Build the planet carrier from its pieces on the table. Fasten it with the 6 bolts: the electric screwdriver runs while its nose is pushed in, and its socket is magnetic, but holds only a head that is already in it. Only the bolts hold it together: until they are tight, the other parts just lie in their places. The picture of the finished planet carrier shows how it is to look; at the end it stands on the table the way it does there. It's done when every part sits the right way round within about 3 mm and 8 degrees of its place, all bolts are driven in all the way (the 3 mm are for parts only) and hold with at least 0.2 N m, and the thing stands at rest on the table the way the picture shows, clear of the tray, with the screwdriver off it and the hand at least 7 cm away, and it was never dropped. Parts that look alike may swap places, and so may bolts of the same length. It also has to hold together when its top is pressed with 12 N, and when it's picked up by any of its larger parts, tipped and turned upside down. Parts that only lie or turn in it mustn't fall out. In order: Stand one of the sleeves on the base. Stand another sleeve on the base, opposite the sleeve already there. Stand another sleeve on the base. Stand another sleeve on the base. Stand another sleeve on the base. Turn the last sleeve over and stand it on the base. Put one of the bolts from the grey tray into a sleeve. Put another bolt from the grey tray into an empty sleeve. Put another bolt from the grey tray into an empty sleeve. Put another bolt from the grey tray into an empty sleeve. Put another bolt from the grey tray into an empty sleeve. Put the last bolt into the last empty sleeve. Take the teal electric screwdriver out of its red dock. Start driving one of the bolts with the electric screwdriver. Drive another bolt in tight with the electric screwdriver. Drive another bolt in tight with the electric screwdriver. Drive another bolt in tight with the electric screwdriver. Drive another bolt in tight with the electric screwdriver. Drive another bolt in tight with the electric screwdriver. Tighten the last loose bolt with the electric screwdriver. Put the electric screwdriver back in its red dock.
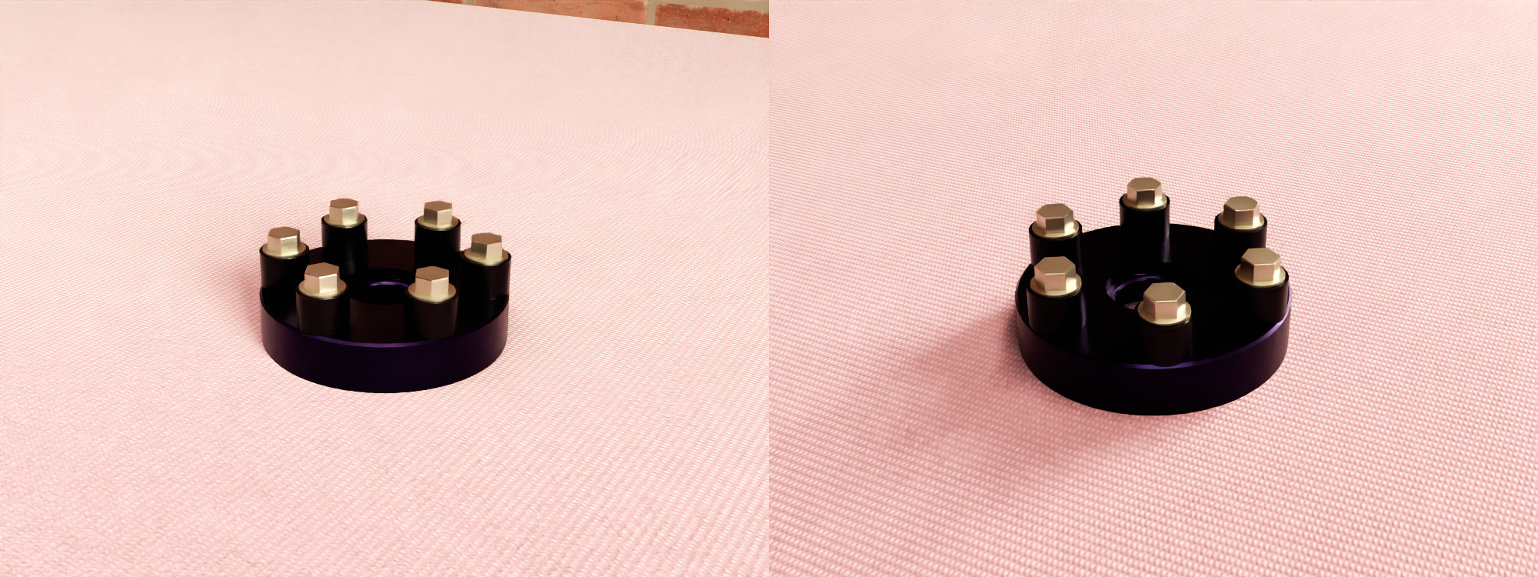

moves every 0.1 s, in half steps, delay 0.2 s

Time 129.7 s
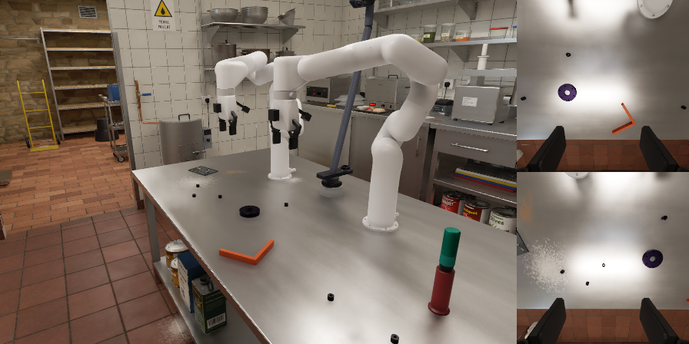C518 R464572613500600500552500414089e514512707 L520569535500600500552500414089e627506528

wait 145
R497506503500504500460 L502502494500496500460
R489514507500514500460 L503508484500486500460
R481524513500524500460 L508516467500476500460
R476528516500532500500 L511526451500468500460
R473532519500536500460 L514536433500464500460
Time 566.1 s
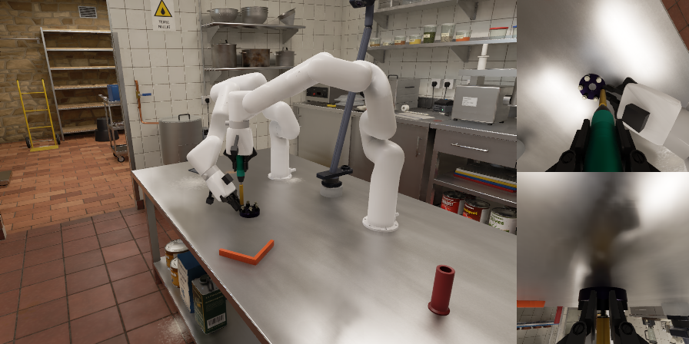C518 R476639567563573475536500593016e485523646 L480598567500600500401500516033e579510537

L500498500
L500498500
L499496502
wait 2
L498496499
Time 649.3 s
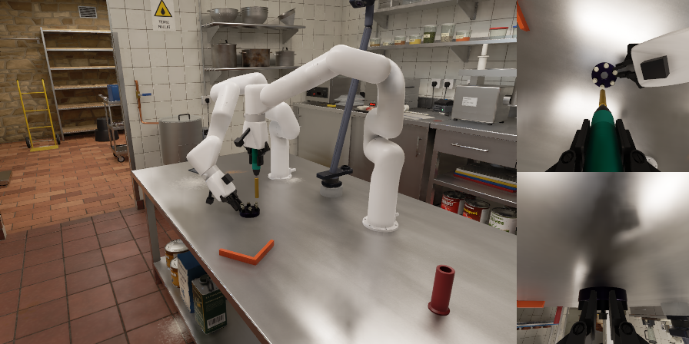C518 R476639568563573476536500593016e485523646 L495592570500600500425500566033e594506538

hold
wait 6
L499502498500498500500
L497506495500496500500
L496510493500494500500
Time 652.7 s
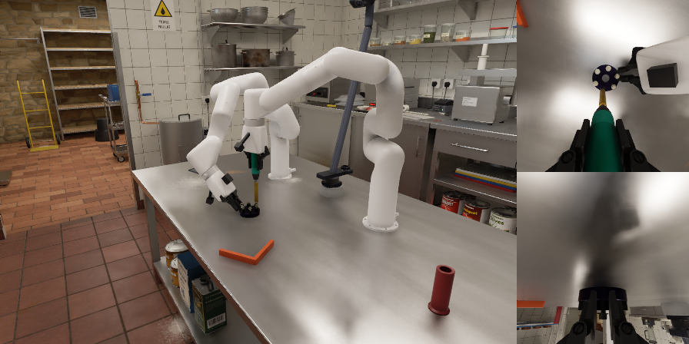C518 R476639568563573476536500593016e485523646 L495596569500600500422500562033e593506538

L500502500
hold
L500502500
L500502500
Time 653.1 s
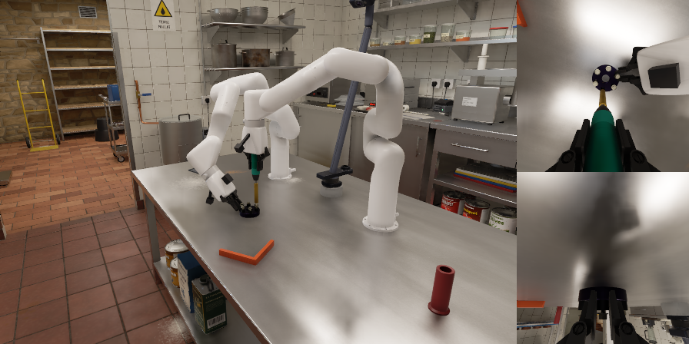C518 R476639568563573476536500593016e485523646 L495597569500600500422500562033e593506538

L500504500
L500506500
hold
hold
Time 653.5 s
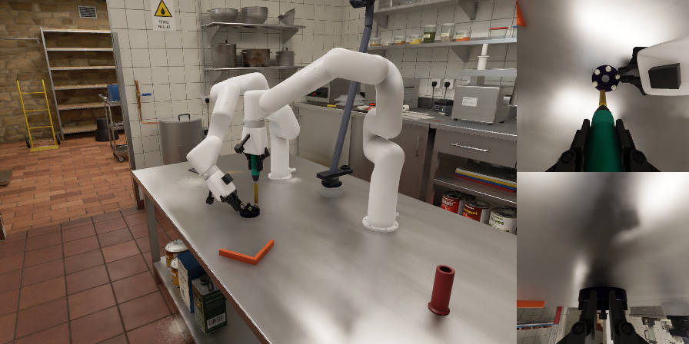C518 R476639568563573476536500593016e485523646 L495598569500600500422500562033e592506538

L502504501
hold
L502502501
hold
hold
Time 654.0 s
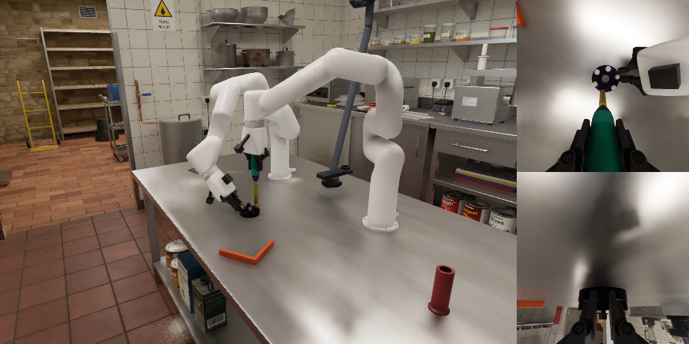C518 R476639568563573476536500593016e485523646 L494598569500600500422500562033e592506538

hold
hold
hold
hold
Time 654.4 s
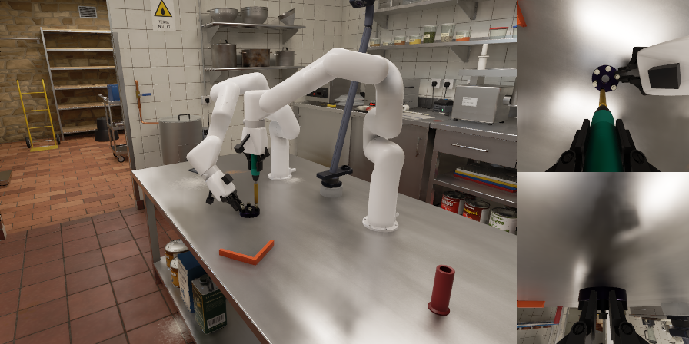C518 R476639568563573476536500593016e485523646 L495598569500600500422500562033e592506538

hold
hold
hold
L500502500
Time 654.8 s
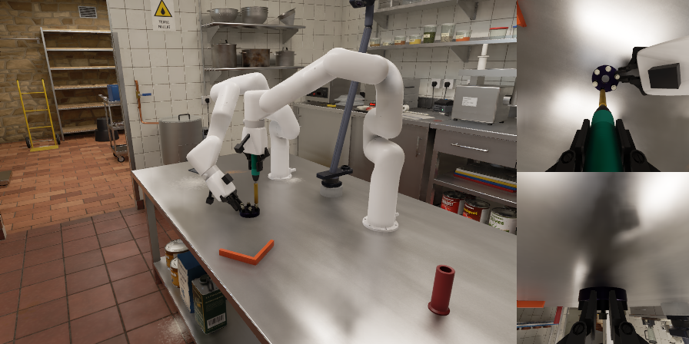C518 R476639568563573476536500593016e485523646 L495598569500600500422500562033e592506538

L498500499
L496500499
hold
L498502499
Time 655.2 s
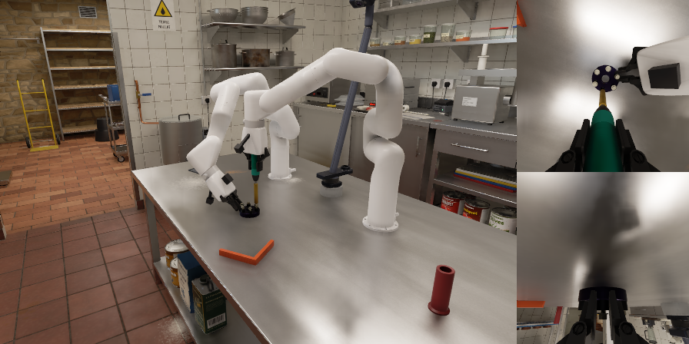C518 R476639568563573476536500593016e485523646 L494598569500600500422500563033e592506538

L500504500
L502502499
L502504499
L502506499
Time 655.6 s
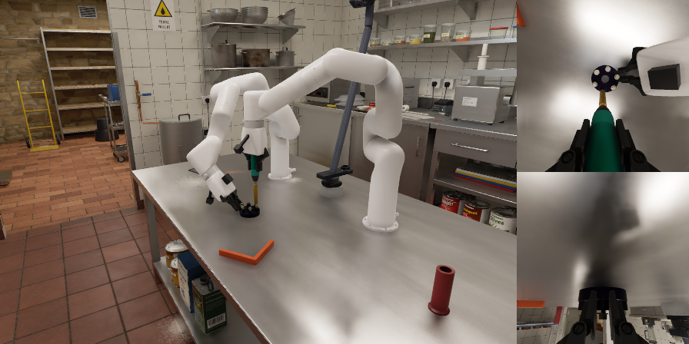C518 R476639568563573476536500593016e485523646 L494598569500600500422500562033e592506538

L502508499
L502508499
L502508499
hold
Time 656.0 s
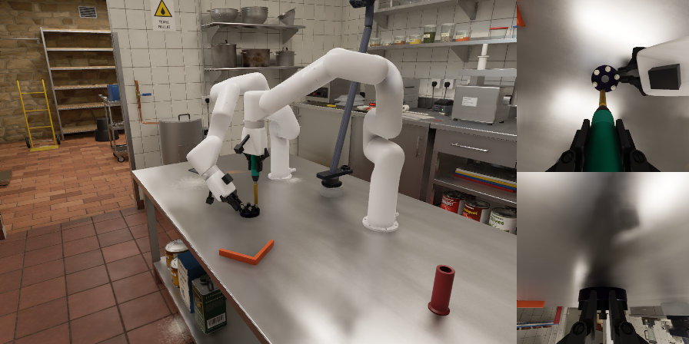C518 R476639568563573476536500593016e485523646 L494598568500600500422500562033e592506538

L502508499
hold
L502508499
hold
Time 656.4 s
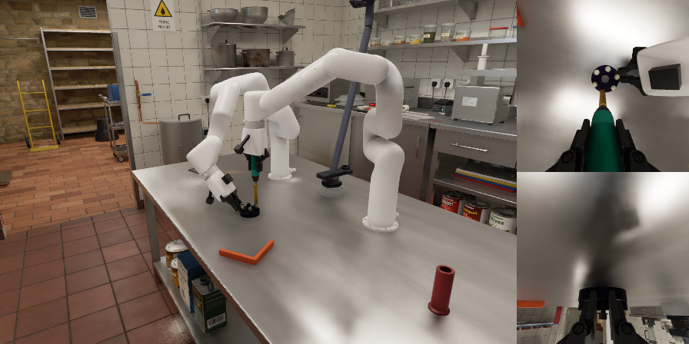C518 R476639568563573476536500593016e485523646 L494598568500600500422500562033e592506538

L502508499
L502510499
hold
hold
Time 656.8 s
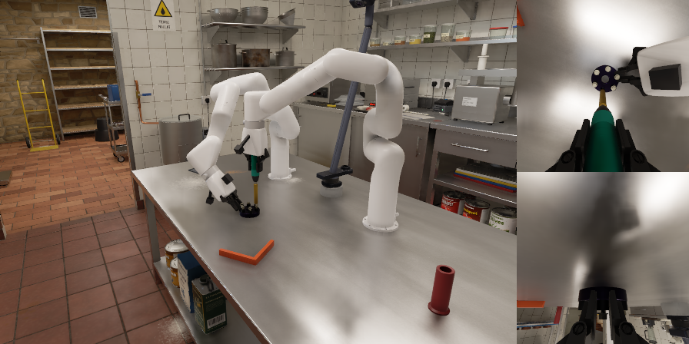C518 R476639568563573476536500593016e485523646 L494599568500600500422500562033e592506538

hold
L502510499
hold
hold
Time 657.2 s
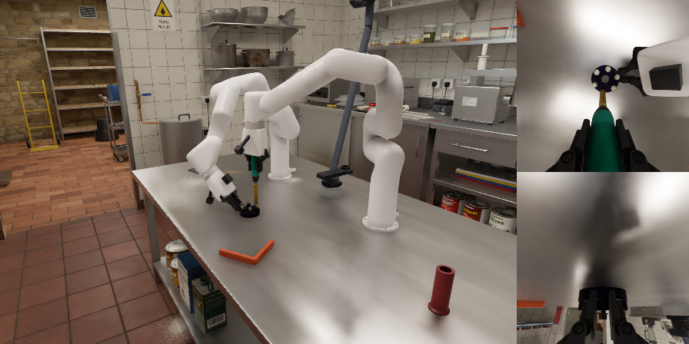C518 R476639568563573476536500593016e485523646 L494599568500600500422499562033e592506538

hold
L502510499
hold
hold
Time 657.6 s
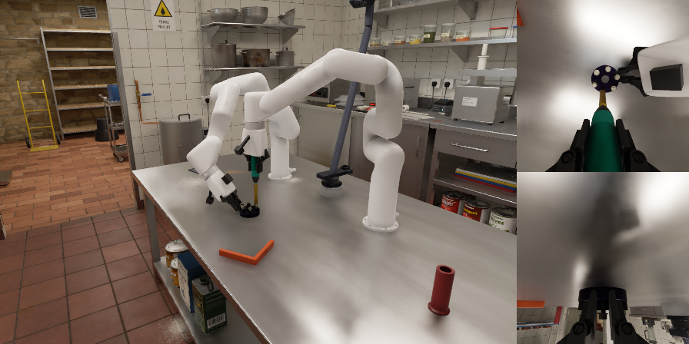C518 R476639568563573476536500593016e485523646 L494599568500600500422499562033e592506538

hold
hold
L502508499
L502510499
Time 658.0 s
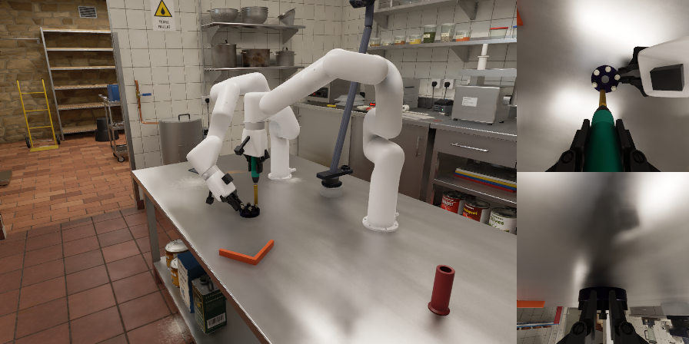C518 R476639568563573476536500593016e485523646 L494600568500600501422499562033e592506538

hold
hold
hold
L504510499
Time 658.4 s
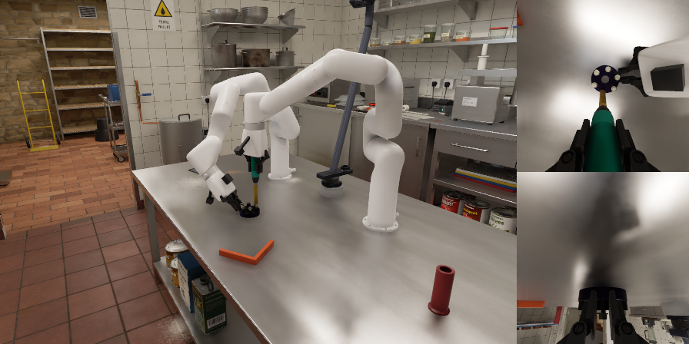C518 R476639568563573476536500593016e485523646 L494600568500600500422500562033e592506538

hold
hold
L502508501
L502510501
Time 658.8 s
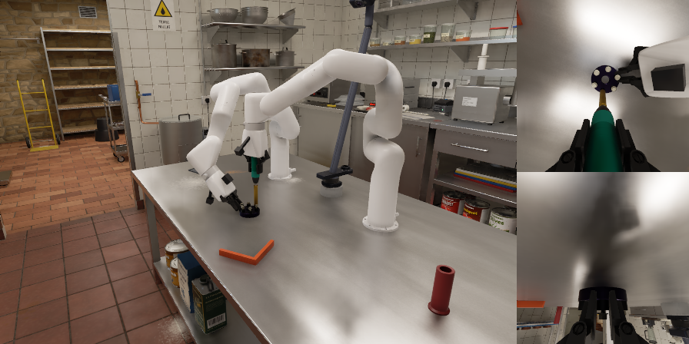C518 R476639568563573476536500593016e485523646 L495600568499600500422499562033e592506538

hold
L502508499
hold
hold
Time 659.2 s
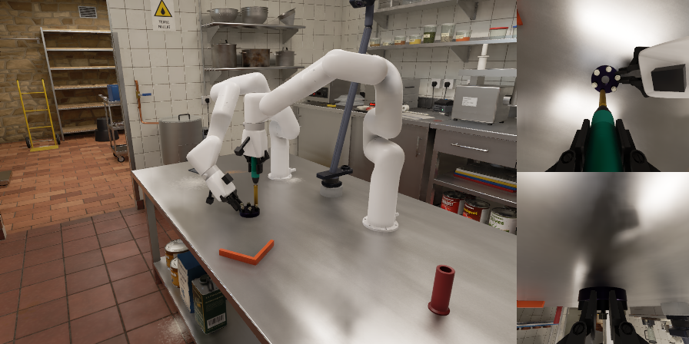C518 R476639568564573476536500593016e485523646 L494600568500600500422500562033e592506538

hold
hold
hold
hold
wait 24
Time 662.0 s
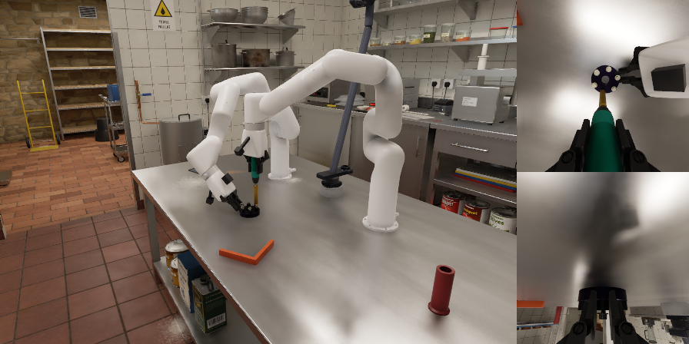C518 R476639568564573476536500593016e485523646 L494600568500600500422500562033e592506538

hold
hold
hold
hold
hold
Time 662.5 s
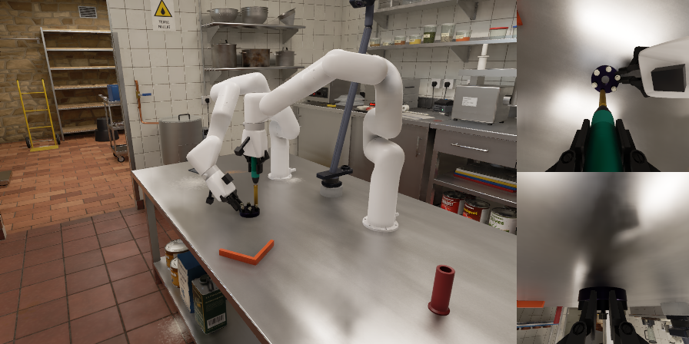C518 R476639568564573476536500593016e485523646 L494600568500600500422500562033e592506538

hold
hold
hold
hold
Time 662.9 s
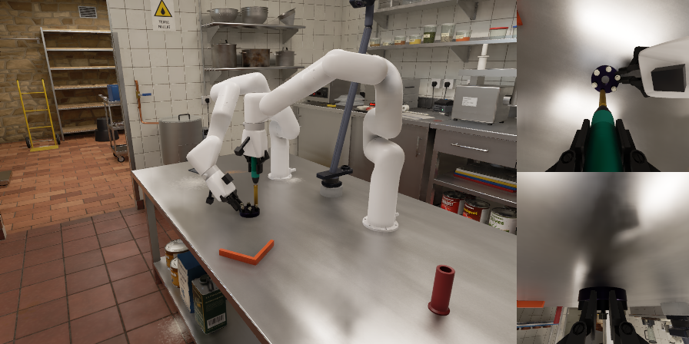C518 R476639568564573476536500593016e485523646 L494600568500600500422500562033e592506538

hold
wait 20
L502506499
L502496501
L499484502
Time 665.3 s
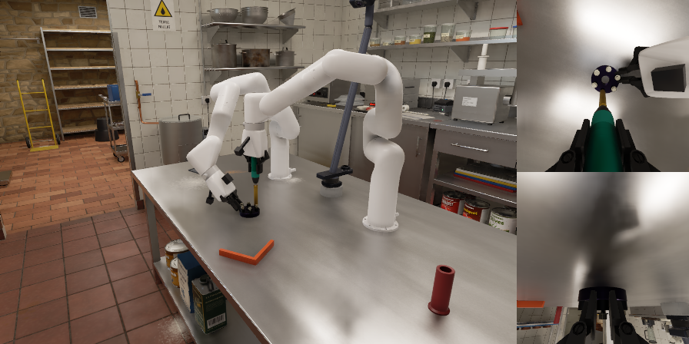C518 R476639568564573476536500593016e485523646 L494600568500600500422500562033e592506538

L499476502498498499500
L500464500498492499500
L502466494500482500500
L502478486500472500500
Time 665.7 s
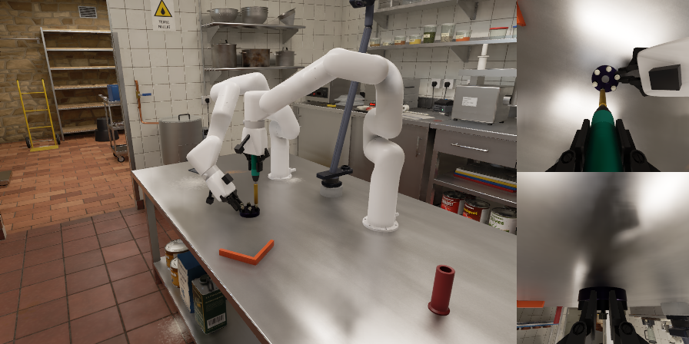C518 R476639568564573476536500593016e485523646 L494597569500600500421500561033e592506538

L503484476500466500500
L505486476500466500500
L504490478500472500500
L505494483500480500500
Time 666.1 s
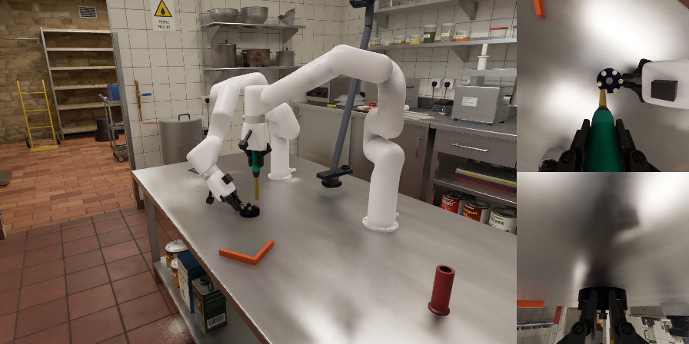C518 R476639568564573476536500593016e485523646 L495593565500600500410500544033e595505538

hold
hold
hold
hold
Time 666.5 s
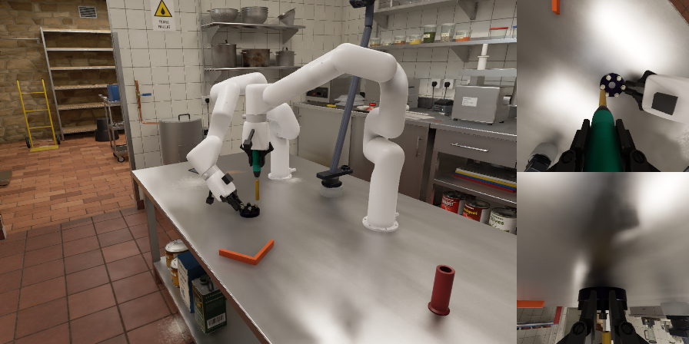C518 R476639568564573476536500593016e485523646 L496592562500600500406500533033e598505538

hold
hold
hold
hold
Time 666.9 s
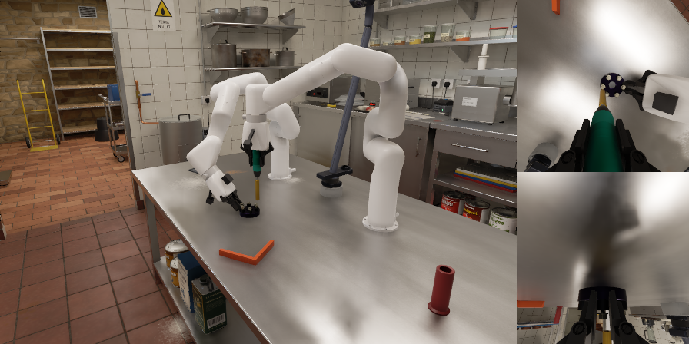C518 R476639568564573476536500593016e485523646 L496592562500600500406500533033e597505538

hold
hold
hold
hold
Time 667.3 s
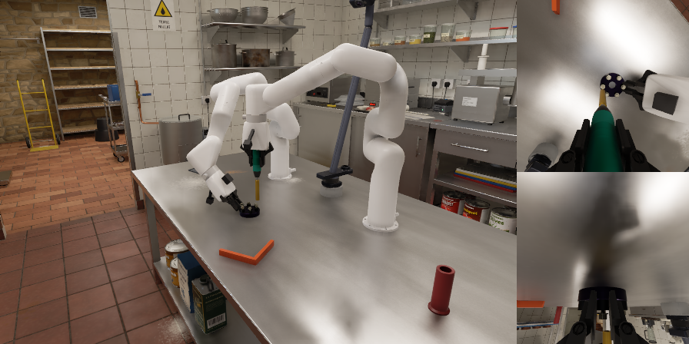C518 R476639568564573476536500593016e485523646 L496592562500600500406500533033e597505538

hold
hold
hold
hold
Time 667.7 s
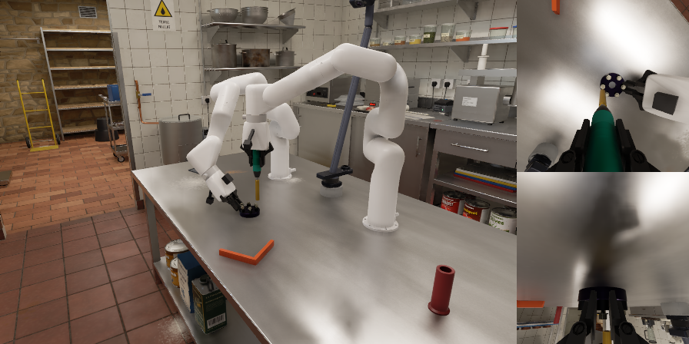C518 R476639568564573476536500593016e485523646 L496592562500600500406500533033e597505538

hold
hold
hold
hold
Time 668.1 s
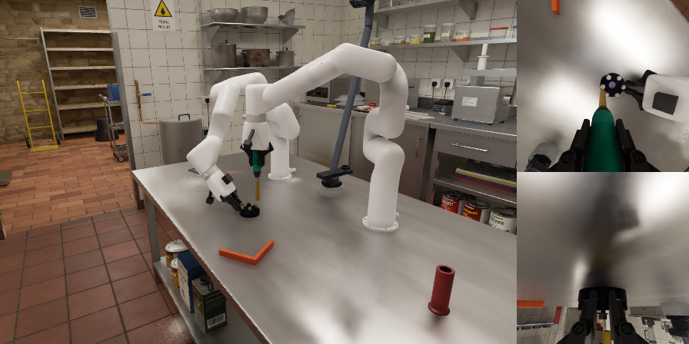C518 R476639568564573476536500593016e485523646 L496592562500600500406500533033e597505538

hold
hold
hold
hold
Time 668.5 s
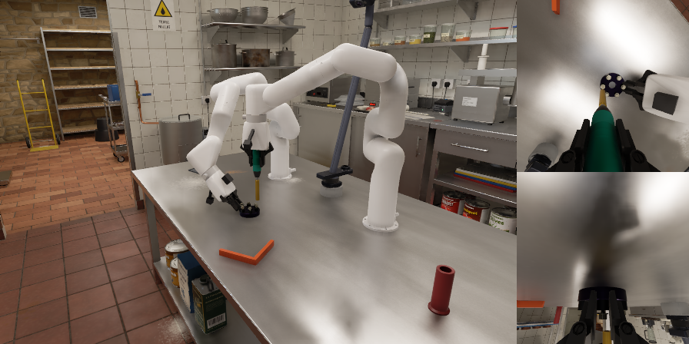C518 R476639568564573476536500593016e485523646 L496592562500600500406500533033e597505538

hold
hold
hold
hold
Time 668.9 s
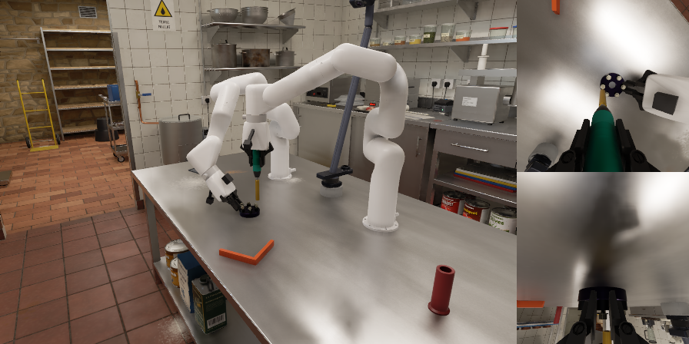C518 R476639568564573476536500593016e485523646 L496592562500600500406500533033e597505538

hold
hold
hold
hold
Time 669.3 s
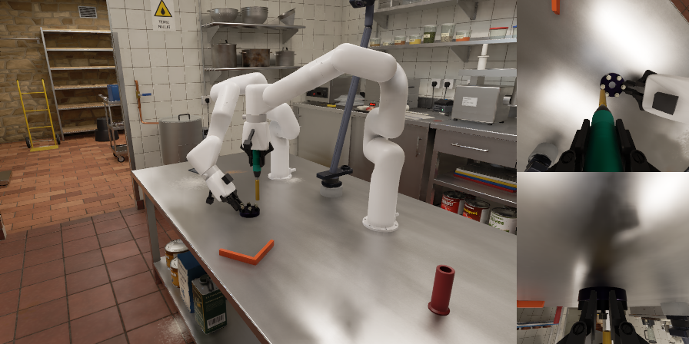C518 R476639568564573476536500593016e485523646 L496592562500600500406500533033e597505538

hold
hold
hold
hold
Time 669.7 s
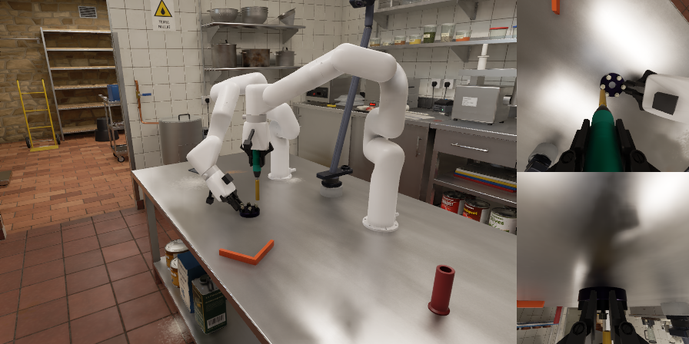C518 R476639568564573476536500593016e485523646 L496592562500600500406500533033e597505538

hold
hold
hold
hold
hold
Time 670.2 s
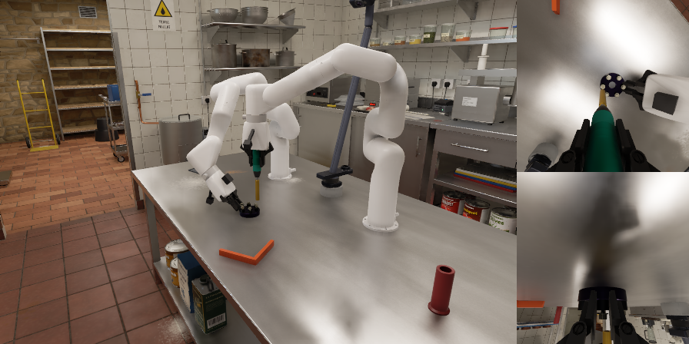C518 R476639568564573476536500593016e485523646 L496592562500600500406500533033e597505538

hold
hold
hold
hold
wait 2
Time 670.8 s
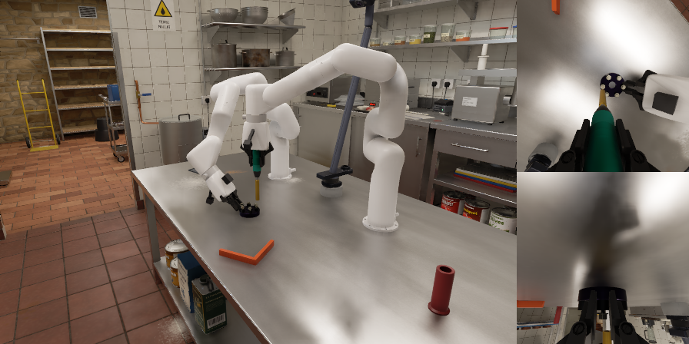C518 R476639568564573476536500593016e485523646 L496592562500600500406500533033e597505538

hold
hold
hold
hold
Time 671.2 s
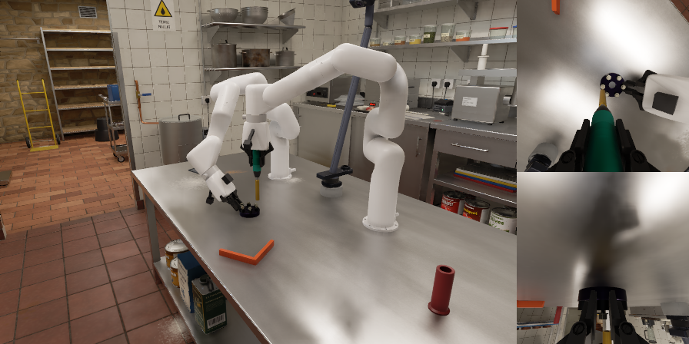C518 R476639568564573476536500593016e485523646 L496592562500600500406500533033e597505538

hold
hold
hold
hold
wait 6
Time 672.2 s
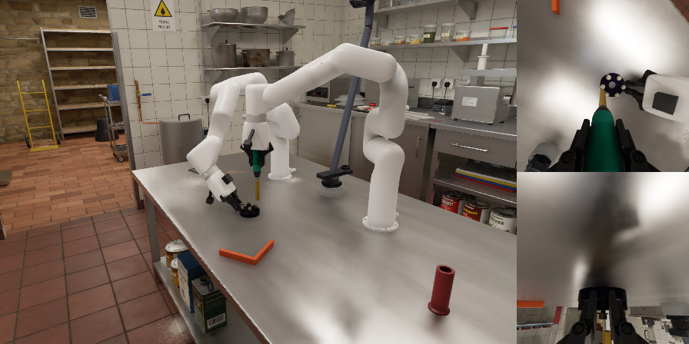C518 R476639568564573476536500593016e485523646 L496592562500600500406500533033e597505538

hold
hold
hold
L499500498
L495506494500504500500
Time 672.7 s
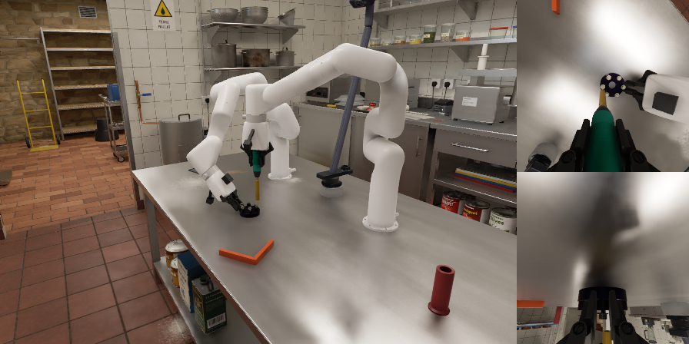C518 R476639568564573476536500593016e485523646 L496592562500600500406500533033e597505538

L494510492500508500500
L496512493500508500500
L497510495500506500500
L499510496500504500500
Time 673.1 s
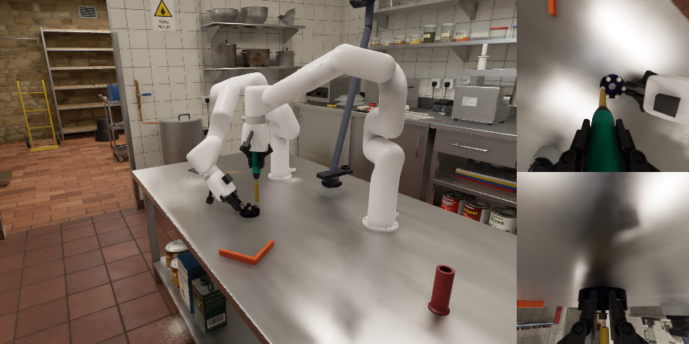C518 R476639568564573476536500593016e485523646 L495593561500600500407500537033e596505538

L499506498
hold
L499500502
hold
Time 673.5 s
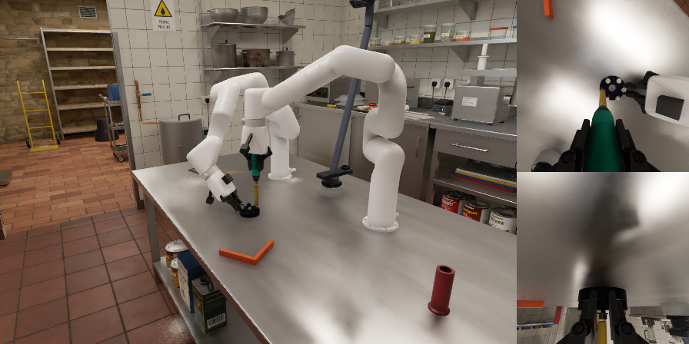C518 R476639568564573476536500593016e485523646 L495595561500600500408500539033e596505537

hold
hold
hold
hold
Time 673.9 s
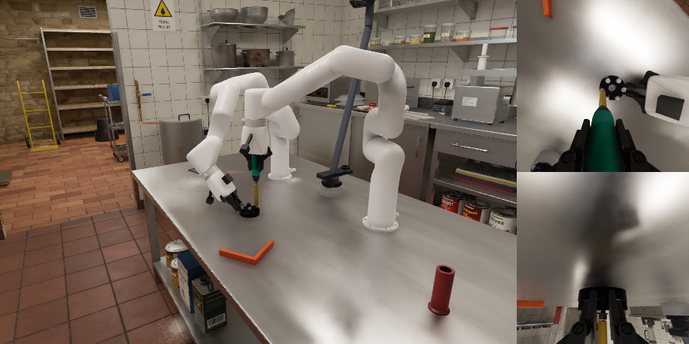C518 R476639568564573476536500593016e485523646 L495596561500600500408500539033e596505537

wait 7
L502498501
hold
hold
hold
hold
hold
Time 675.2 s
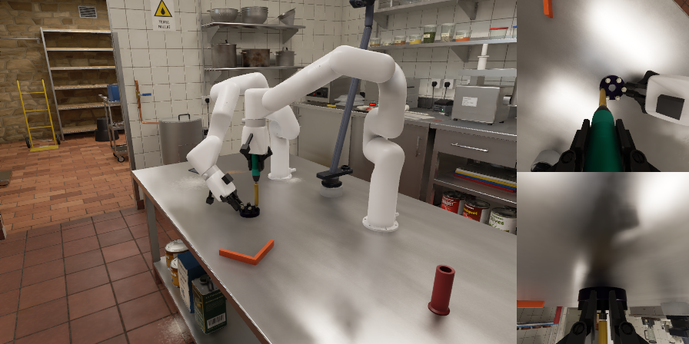C518 R476639568564573476536500593016e485523646 L495596561500600500408500539033e596505537

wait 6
L500500500
L500502500
L500504500
L500504500
L500504500
L500504500
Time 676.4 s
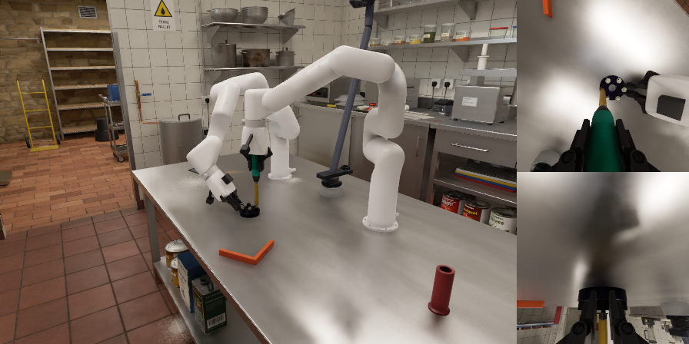C518 R476639568564573476536500593016e485523646 L495596561500600500408500539033e596505537

L502504501
L502506501
hold
hold
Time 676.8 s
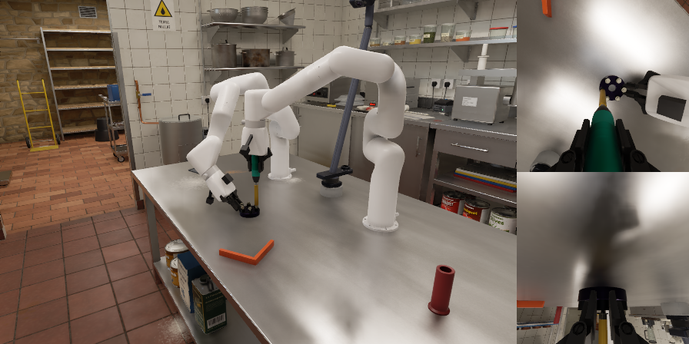C518 R476639568564573476536500593016e485523646 L495597561500600500408500539033e595505537

L502504499
hold
hold
L500504500
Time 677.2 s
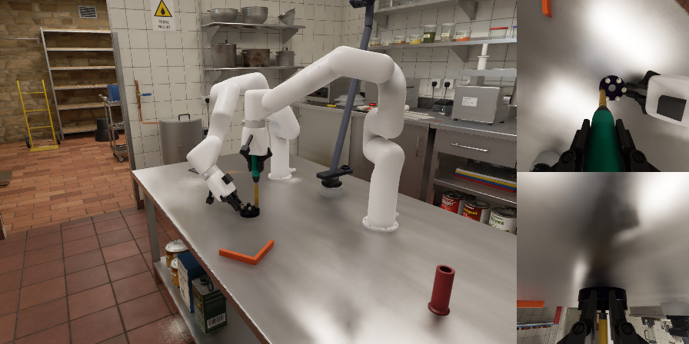C518 R476639568564573476536500593016e485523646 L495597561500600500408500539033e595505537

hold
hold
hold
hold
